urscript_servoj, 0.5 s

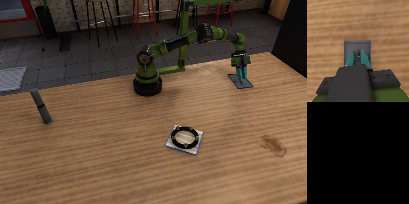R joints -63 62 47 72 -100 92 91, 118 541 40, 48 4 -87, 8 -100 0, 20. Camera 1023 -227 782, -74 19 -65, 26 96 -2
servoj([-1.1017, 1.0817, 0.8187, 1.2571, -1.7536, 1.6024, 1.5909])
rq_move(199)

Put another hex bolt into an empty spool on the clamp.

servoj([-1.1039, 1.1171, 0.8083, 1.2601, -1.7625, 1.5682, 1.6378])
rq_move(235)
